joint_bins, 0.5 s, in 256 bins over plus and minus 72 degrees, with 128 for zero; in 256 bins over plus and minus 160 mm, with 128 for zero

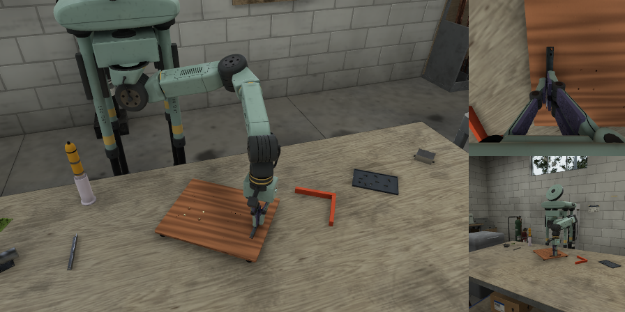R joints -72 104 102 86 75 79 26, 723 290 44, 1 0 -100, -59 -81 0, 0. Torso joints 608. Base. Camera 1391 34 779, -78 22 -58, 28 96 -1

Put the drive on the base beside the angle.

128 128 128 127 128 129 128 33 128 128 128 128
